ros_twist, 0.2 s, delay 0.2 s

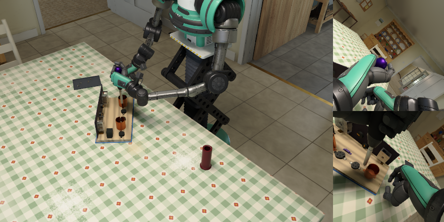R 376 -61 66, 0 2 -100, 88 -48 -1, 4, tips 18 33 107, 18 61 108, 6 43 74, -10 41 66, -21 39 60. L 418 -33 234, -51 -85 12, -86 49 -13, 0, tips 35 -64 103, 20 -37 69, 5 -36 69, -9 -31 65, -22 -30 63. Base. Camera 988 1220 1069, -43 -64 -63, -83 56 -1

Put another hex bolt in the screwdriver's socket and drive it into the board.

right_twist: {linear: {x: 0.000, y: 0.000, z: 0.000}, angular: {x: 0.00, y: 0.00, z: 0.00}}
right_gripper: {position: 0.004}
right_thumb: {thumb_x: 0.000, thumb_y: 0.000, thumb_z: 0.000}
right_index: {index_x: 0.000, index_y: 0.000, index_z: 0.000}
right_middle: {middle_x: 0.000, middle_y: 0.000, middle_z: 0.000}
right_ring: {ring_x: 0.000, ring_y: 0.000, ring_z: 0.000}
right_little: {little_x: 0.000, little_y: 0.000, little_z: 0.000}
left_twist: {linear: {x: 0.000, y: 0.000, z: -0.009}, angular: {x: 0.00, y: 0.00, z: 0.00}}
left_gripper: {position: 0.000}
left_thumb: {thumb_x: 0.000, thumb_y: 0.000, thumb_z: 0.000}
left_index: {index_x: 0.000, index_y: 0.000, index_z: 0.000}
left_middle: {middle_x: 0.000, middle_y: 0.000, middle_z: 0.000}
left_ring: {ring_x: 0.000, ring_y: 0.000, ring_z: 0.000}
left_little: {little_x: 0.000, little_y: 0.000, little_z: 0.000}
cmd_vel: {linear: {x: 0.000, y: 0.000}, angular: {z: 0.00}}
